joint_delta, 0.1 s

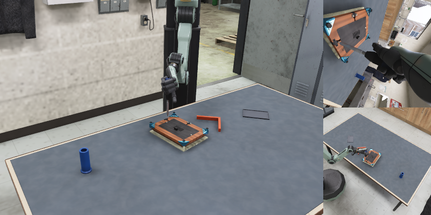R joints 13 14 120 -6 -64 -75, 686 -204 205, 49 -79 -37, 84 54 -6, 0, tips 81 114 94, 28 40 87, 7 37 71, -16 37 60. Torso joints 537. Base. Camera 2132 -265 836, -90 5 -44, 5 100 1

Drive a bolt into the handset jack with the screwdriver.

R501496498502505502500t498500501i500501493m500504498r500502498 B500500500
